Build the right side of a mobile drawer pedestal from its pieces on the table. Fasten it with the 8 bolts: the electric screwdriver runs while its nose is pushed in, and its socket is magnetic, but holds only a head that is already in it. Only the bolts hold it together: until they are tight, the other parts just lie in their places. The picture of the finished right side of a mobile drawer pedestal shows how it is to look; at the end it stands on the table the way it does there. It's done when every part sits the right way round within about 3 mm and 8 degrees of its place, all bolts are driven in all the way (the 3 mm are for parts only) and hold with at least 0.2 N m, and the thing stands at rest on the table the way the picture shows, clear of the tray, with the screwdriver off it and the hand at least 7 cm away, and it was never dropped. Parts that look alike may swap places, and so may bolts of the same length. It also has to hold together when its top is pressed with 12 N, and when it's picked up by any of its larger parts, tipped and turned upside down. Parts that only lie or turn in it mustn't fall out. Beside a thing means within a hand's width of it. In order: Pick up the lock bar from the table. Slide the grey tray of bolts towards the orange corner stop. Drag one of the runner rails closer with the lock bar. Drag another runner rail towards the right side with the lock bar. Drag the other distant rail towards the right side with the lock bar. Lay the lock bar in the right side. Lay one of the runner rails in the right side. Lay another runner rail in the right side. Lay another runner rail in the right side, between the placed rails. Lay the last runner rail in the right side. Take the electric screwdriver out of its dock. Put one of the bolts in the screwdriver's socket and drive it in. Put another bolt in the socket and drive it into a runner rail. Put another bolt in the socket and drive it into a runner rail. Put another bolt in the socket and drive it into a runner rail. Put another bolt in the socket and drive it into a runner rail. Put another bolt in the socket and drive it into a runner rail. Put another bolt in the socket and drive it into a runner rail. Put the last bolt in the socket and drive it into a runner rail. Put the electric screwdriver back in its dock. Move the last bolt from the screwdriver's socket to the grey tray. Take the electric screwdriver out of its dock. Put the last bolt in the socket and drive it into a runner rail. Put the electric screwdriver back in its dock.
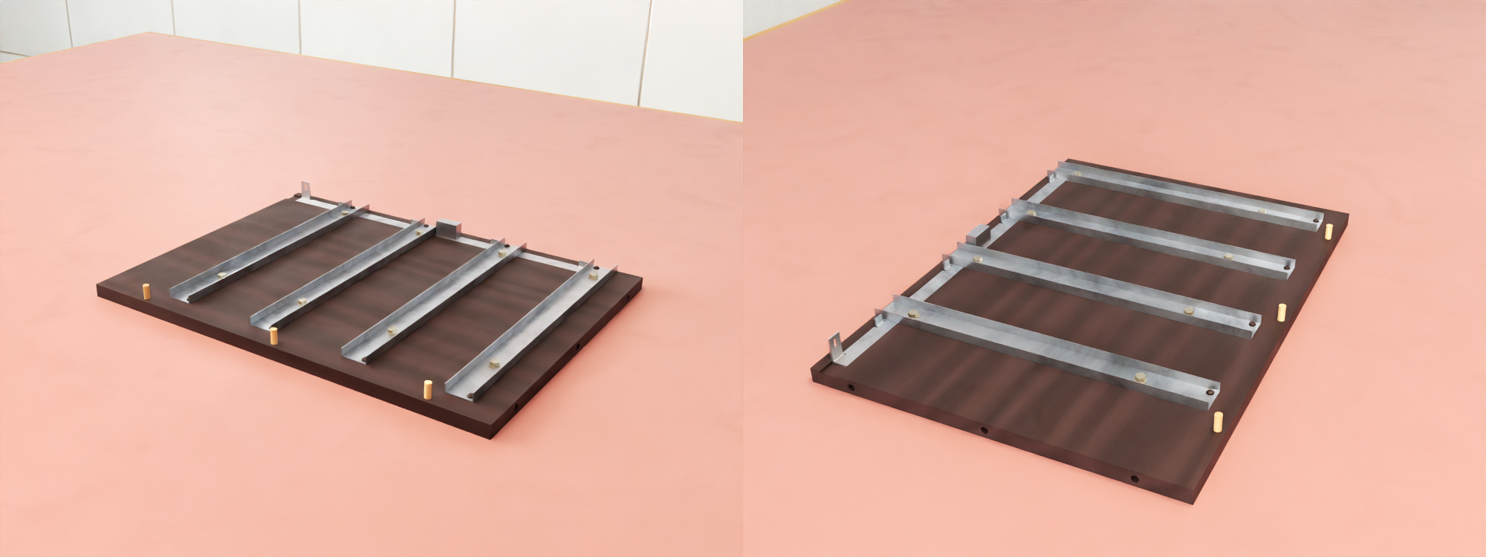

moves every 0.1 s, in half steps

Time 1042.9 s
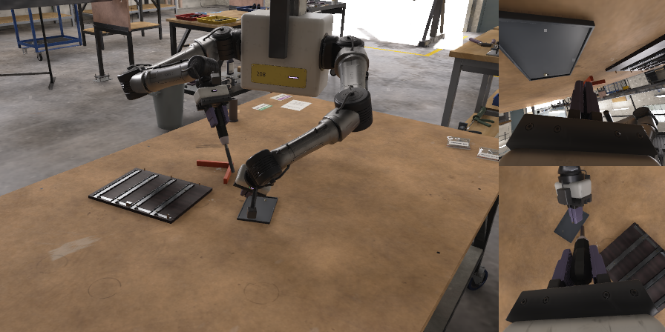C525 R479615571531577445413500451027e402604642 L499658546474572564406467498002e574599561

L486508491528444465500
L486510491525450467500e488504503
L488508492522458473500
L487494500516468481500
L485480513511480487500
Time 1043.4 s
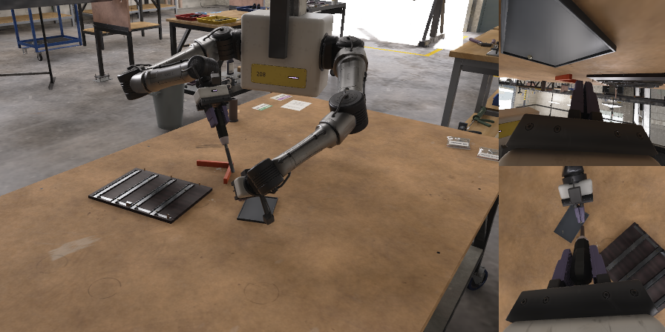C525 R479615571531577445413500451027e402604642 L496660545465567566411497455002e572600562

R500498500 L484470519505490494500
L488470521
L493478514
L497488505
hold
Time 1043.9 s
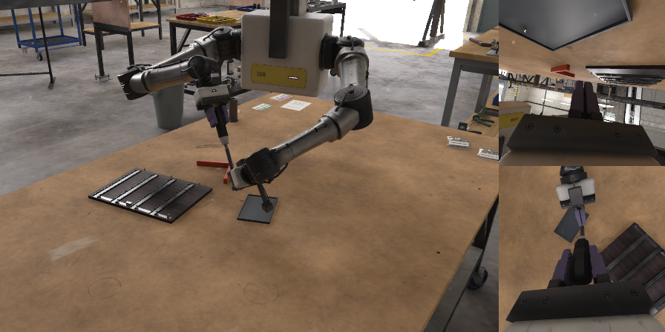C525 R479615571531577445413500451027e402604642 L494654549464566566413501451002e574597561

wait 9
L500500500
hold
hold
hold
hold
hold
hold
L499498502
L496494505
L495490506
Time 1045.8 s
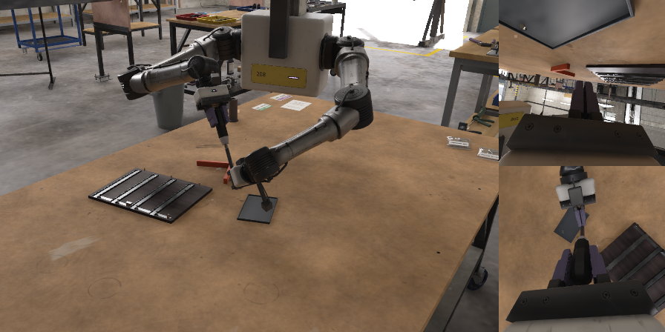C525 R479615571531577445413500451027e402604642 L493653550464566566413501451002e575597561

L495490506
L496490505
L496492505
L497494501496500498500
L497496501491500496500
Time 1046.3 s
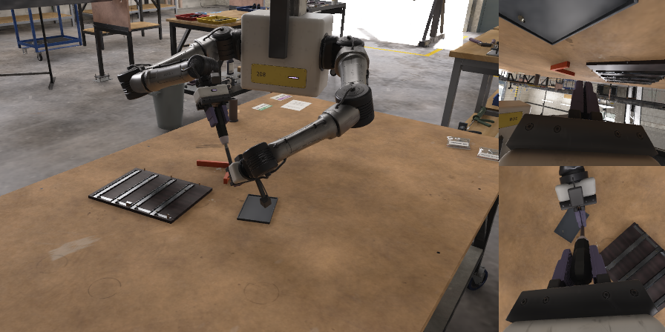C525 R479615572531577445413500451027e401604642 L492651551464568564413501451002e575595561

L500496500487500494500
L503496499488500492500e502474496
L501498498488500492500
L501498498486500493500
L500498500486500493500
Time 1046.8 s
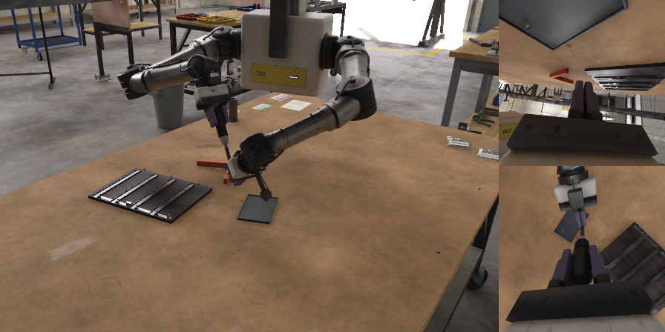C525 R479615572531577445413500451027e401603643 L493651550469578555413500451002e575589560

L500496500486500491500
L501496498488500492500
L501496498487500494500
L501496498486500493500
L500496500486500491500
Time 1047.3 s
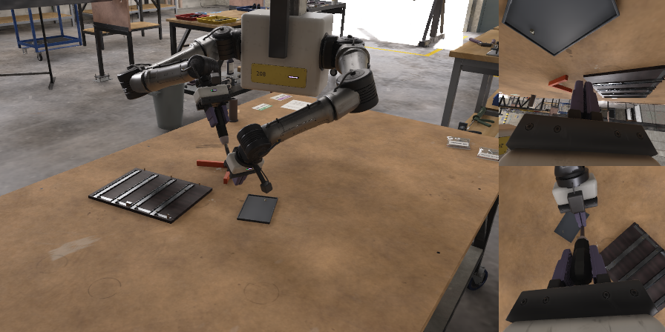C525 R479615572531577445413500451027e401603643 L493650550475586545413500450002e575584559

L498496499490500493500
L498496499
hold
hold
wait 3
L496496503
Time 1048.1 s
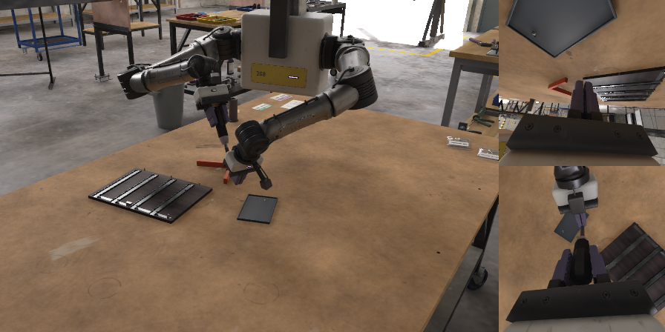C525 R479615572531577445413500451027e401603642 L493650550477588542413501450002e574582559

L496492503
L496490505
hold
hold
hold
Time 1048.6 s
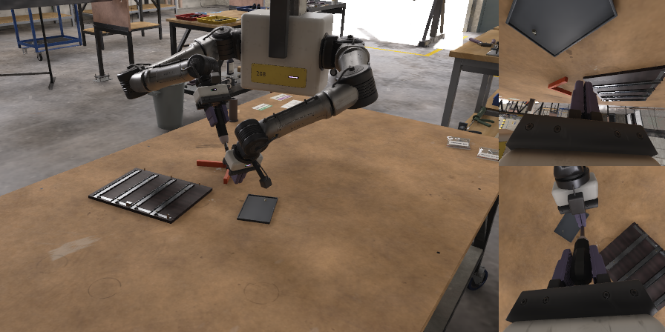C525 R479614572531578445413500451027e401603642 L493649550477588541413501450001e574581559

L499496502
L500500500
L501502498
L499502497
hold
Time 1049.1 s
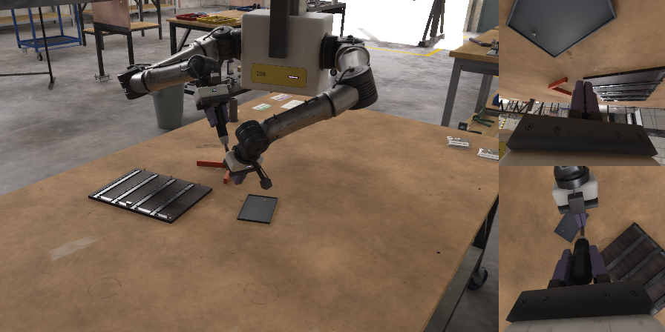C525 R479615572531577445413500451027e401603642 L493650550477588542413501450001e574582559

hold
L500500500
hold
hold
hold
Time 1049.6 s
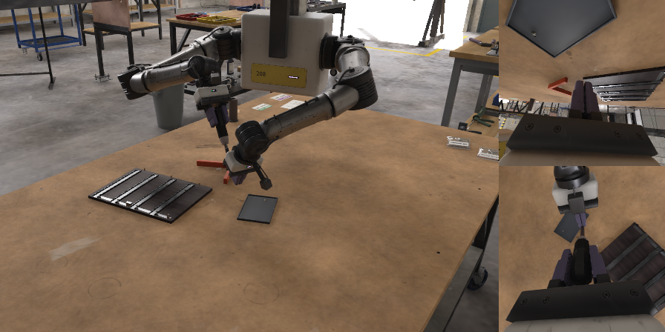C525 R479615571531577445413500451027e402603642 L493650550477588542413501450001e574582559

L501502498
L502504496
hold
hold
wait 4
L500502500
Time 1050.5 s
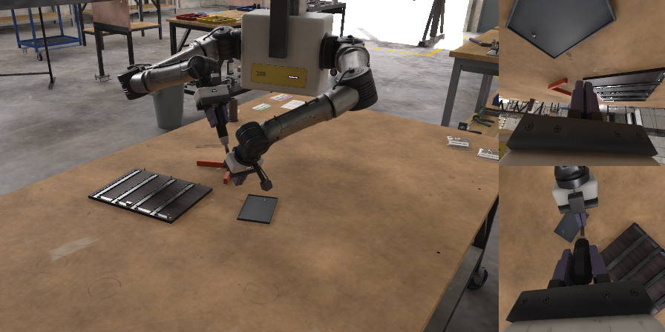C525 R479615571531577445413500451027e402604642 L493651549477588542413501450002e574582559

L501506498e497496501
L502508496502500501500
L501506498506500505500
L502506501514500509500
L500504500523500513500
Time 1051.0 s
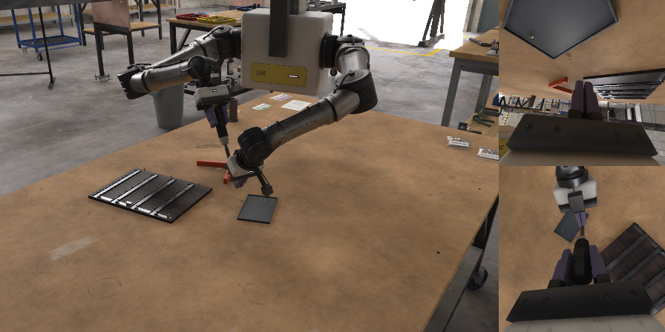C525 R479615571531577445413500451027e402603643 L494652549473584548413500450002e575585559

L499506502528500516500
L496508503530500517500
L496508503526500515500
L497506501521500512500
L500502500512500508500
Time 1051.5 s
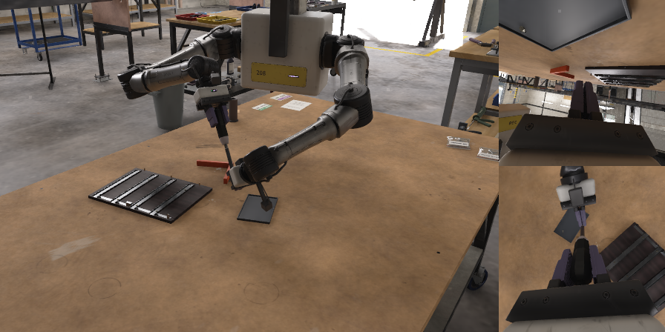C525 R479615571531577445413500451027e402603643 L493654550464567565413501451002e574596561

L500502500
hold
hold
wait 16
L499496502
L498490504501500498500
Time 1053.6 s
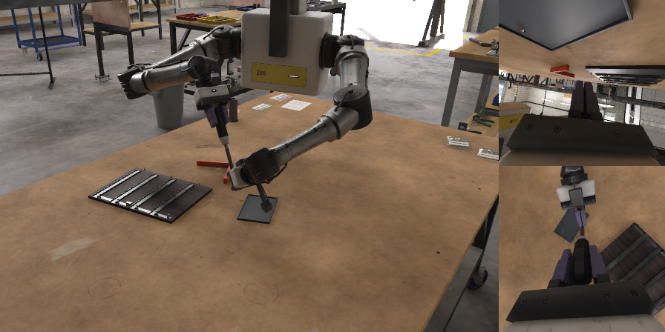C525 R479615571531577445413500451027e402603643 L493654550463566565413501451002e574597561

L497488505
L496488503
L496490503
L498492504
L498494504498500499500
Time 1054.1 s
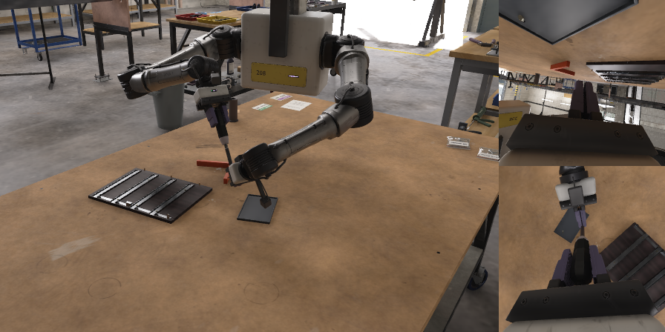C525 R479615571531577445413500451027e402603643 L492651551464566566413501451002e575595561

L500496500491500496500
L500496500487500494500
L501498498487500494500
L500498500487500494500
L502498501486500491500
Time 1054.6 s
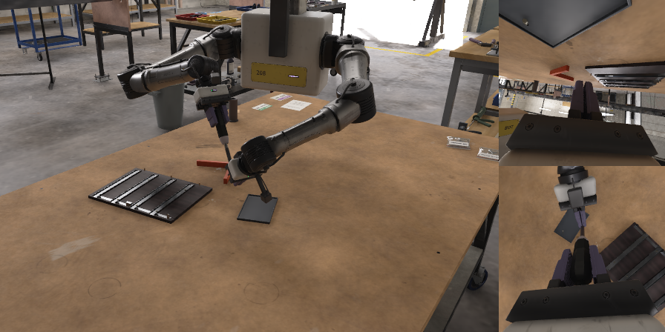C525 R479615572531578445413500451027e401603643 L493651551467574558413501451002e575591560

L501496498486500491500
L501496498486500491500
L501496498486500493500
L500496500486500493500
L500496500488500492500
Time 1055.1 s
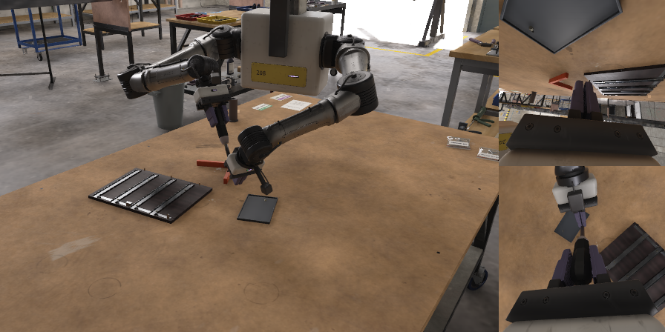C525 R479615572531578445413500451027e401603643 L493650550473584548413501450002e575585559

L499496497488500492500
L499496497489500495500
hold
hold
hold
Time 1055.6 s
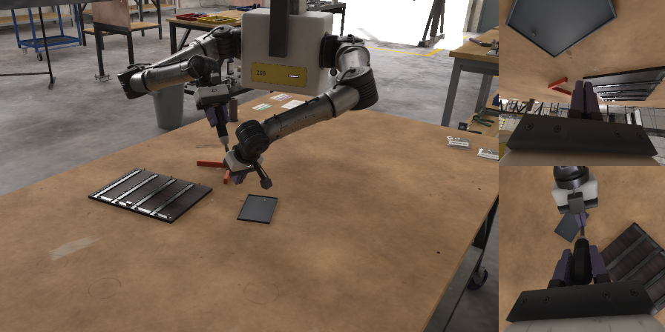C525 R479615572531577445413500451027e401603643 L493650550477588541413501450002e575582559

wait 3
L498496504
L497492505
L497490505e496488500
Re500502500 L497490505
Le496494500
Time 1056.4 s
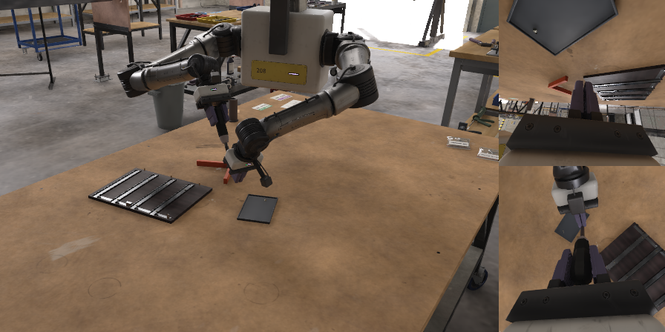C525 R479614572531577445413500451027e401602643 L493649550477588541414501450002e575581559

hold
L499494502
L498502499
L499504497
L500504500
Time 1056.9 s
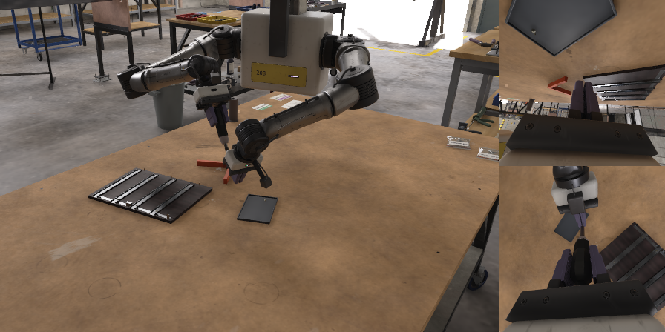C525 R479615572531578445413500451027e401603643 L493649550477588541413500450002e575581559

hold
L500500500
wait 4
L500502500
L501502498
hold
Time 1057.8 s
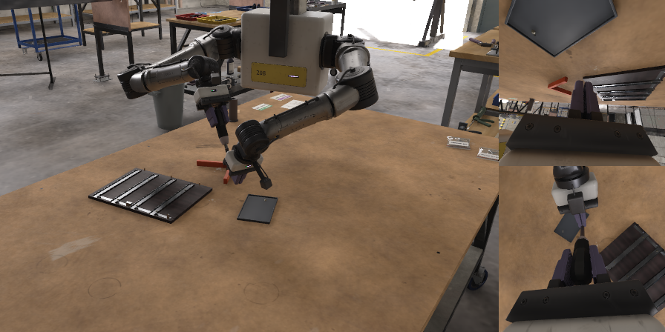C525 R479615571531578445413500451027e402603643 L493650550476588542413500450002e575582559

hold
L500500500
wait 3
L499496502
hold
L496496503
hold
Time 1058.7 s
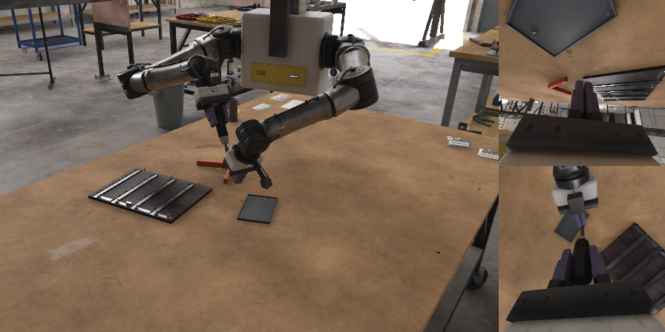C525 R479615572531578445413500451027e401603643 L493650550477588541413501450002e575582559

hold
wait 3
L499498502500502500514
L499498502500502500508
hold
L500500500
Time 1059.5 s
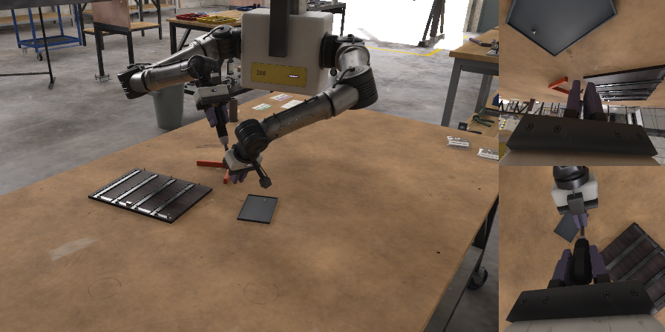C525 R479615571531578445413500451027e402603643 L493649550477588541413501451010e574582559

hold
hold
L502504496
L504512491
L505516489505500503500
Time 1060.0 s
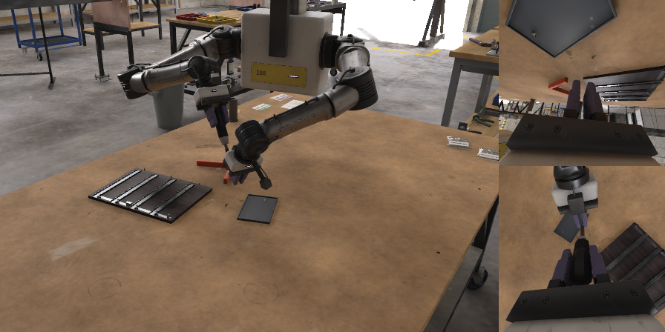C525 R479615571531577445413500451027e402603643 L493650549477588542413501451010e574582559

L503516493511500505500
L502514496518500509500
L502514496524500514500
L502514496528500516500
L503514499528500516500
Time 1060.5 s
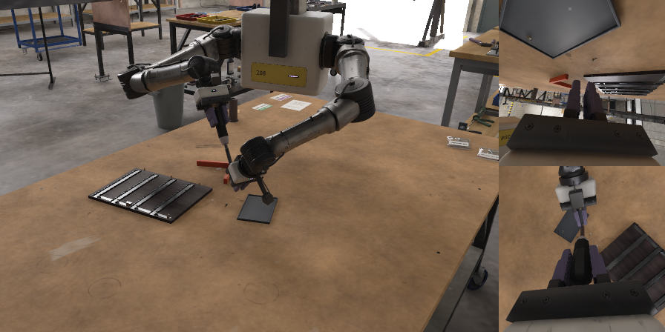C525 R479615571531577445413500451027e402603643 L494654548469577556413501451010e574592560

L500512500523500513500
L500508500515498510500e493520505
L501504498510500507500
hold
hold
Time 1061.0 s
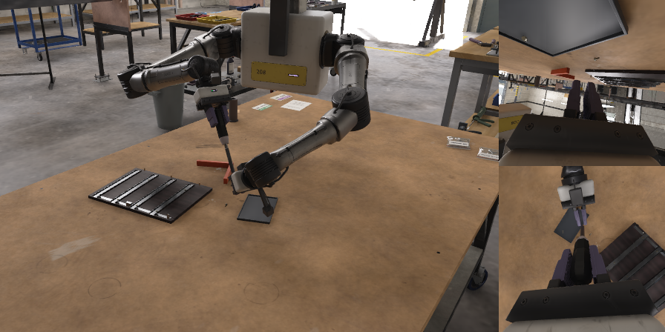C525 R479615571531577445413500451027e402603643 L494657548464566566413501451010e573598562

hold
hold
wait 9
R498494504
R495482511
R485470522500502500500
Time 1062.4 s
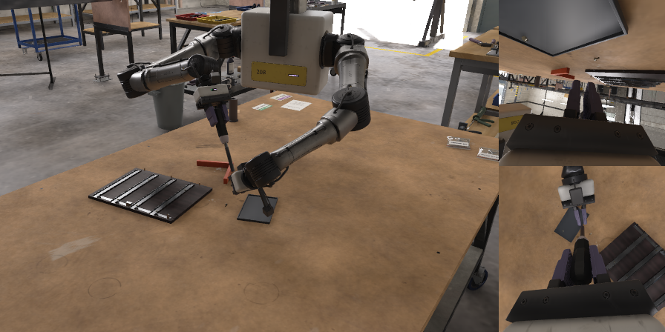C525 R479614572531577445413500451027e401602643 L494656548464566566413501451010e573598562

R464462534506508501500
R442466541514518502500
R425480541523530502500
R415496543532538502500
R407502546537544502500 L500500500
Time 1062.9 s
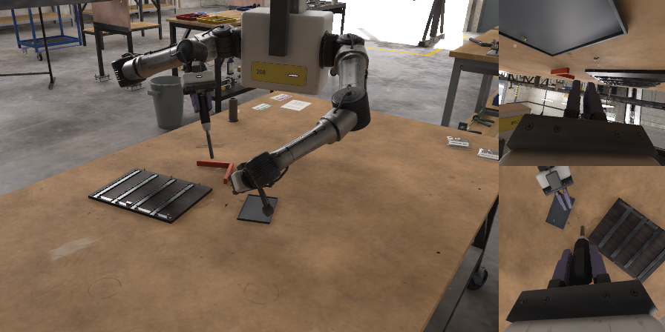C525 R464608582520586453405505469027e394595652 L494656548464566566413501451010e573598562

R404500551537544502500
R405496559539544503500
R409492560539546503500
R416486559538546505500
R427484556536542504500
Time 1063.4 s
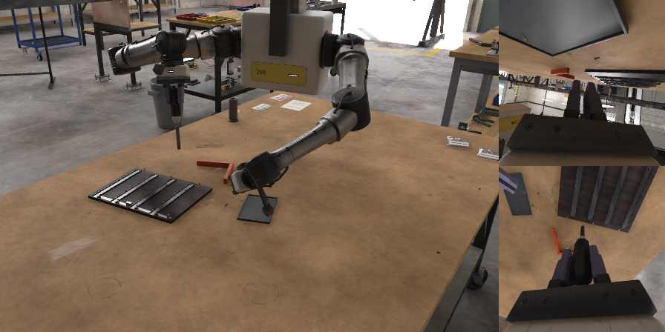C525 R440607597504598479401506511027e388588664 L494656548464566566413501451010e573598562

R438486550532538502500e485466535
R451488541525530503500e486460533
R466490530517520502500
R481492517511512501500e495480515
R492496507
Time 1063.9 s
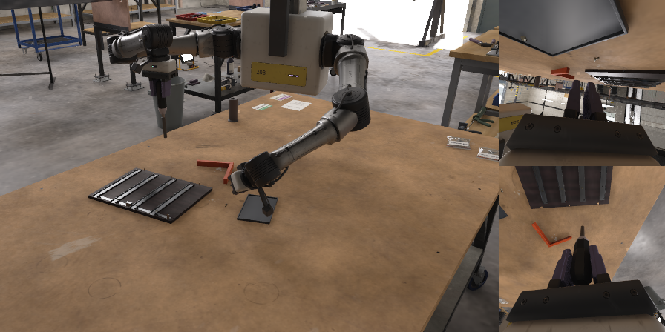C525 R430604606500600498406501534027e385581671 L494656548464566566413501451010e573598562

hold
hold
hold
hold
hold
hold
hold
hold
hold
hold
hold
hold
hold
R500498500
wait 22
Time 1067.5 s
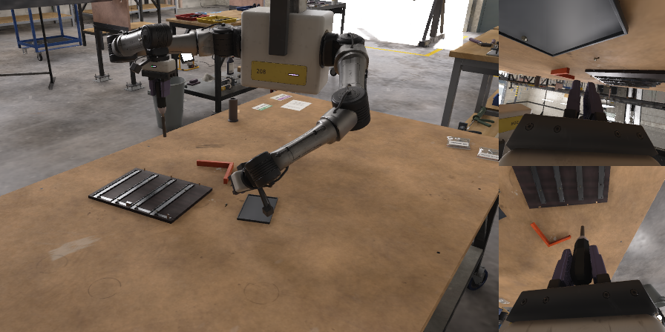C525 R429604607499600499406500535027e385580672 L494656548464566566413501451010e573598562

L497500501498500499500
L491502505493502497500
L484502510483508494500
L474504516474514490500
L466504519464518487500
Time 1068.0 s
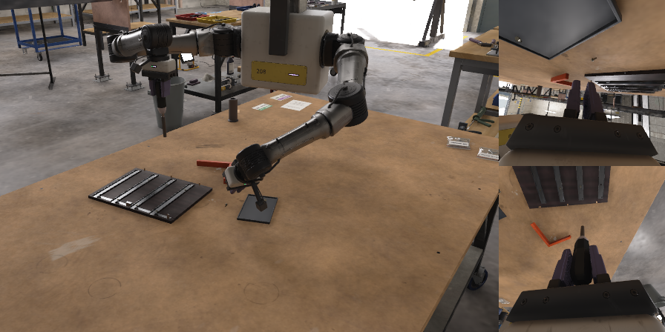C525 R429604607499600499406500535027e385580672 L490657551472577558410499457010e570595562

L456504521452522484500
L451508519447526481500
L447512512445526480500e421446515
L450520507451524483500
L460530505460520487500
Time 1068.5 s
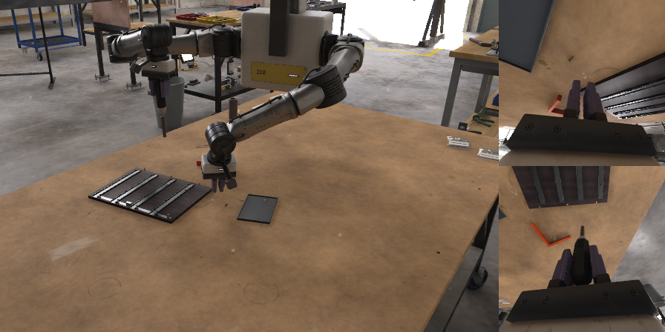C525 R429604607499600499406500535027e385581672 L478660553494597522402499478010e553583564

L474536503471512491500
L488538501485506495500
L498530499
L501516498
hold
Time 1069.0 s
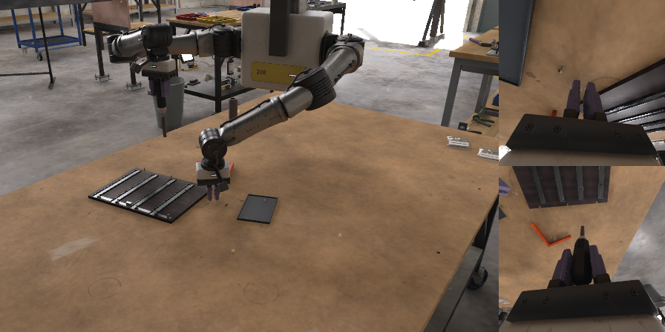C525 R429604607499600499406500535027e385581672 L476667554498599512402500482010e546585568

hold
hold
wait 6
L500502500498500499500
L500504500492498498500
L499506502486494498500
